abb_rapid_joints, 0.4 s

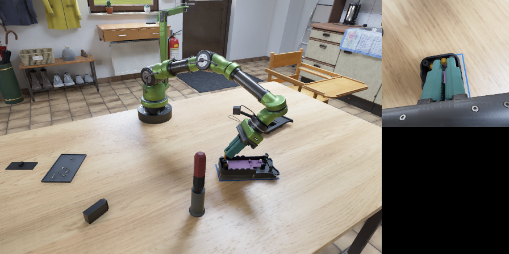R joints 18 64 -20 47 -48 116 -89, 411 -300 83, -55 -21 -81, -35 94 0, 9. Camera 453 -982 584, -22 83 -52, 96 28 3
MoveAbsJ [17.7,63.6,-20.0,47.1,-48.3,115.9,-89.1], vmax, fine, tool0;
g_MoveTo 8.6;

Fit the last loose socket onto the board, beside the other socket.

MoveAbsJ [17.6,63.9,-19.8,47.6,-47.8,114.8,-88.0], vmax, fine, tool0;
g_MoveTo 0.2;
